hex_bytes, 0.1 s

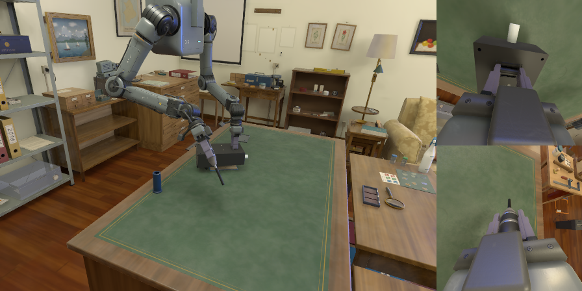R -7 473 993, 47 71 -52, -20 -49 -85, 37. L 125 614 1438, 1 100 -8, 16 -8 -98, 38. Base. Camera 750, 2 40 92, 100 -5 0

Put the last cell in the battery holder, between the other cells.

800800800800800800B5A7F87F980E812811802B36800800800
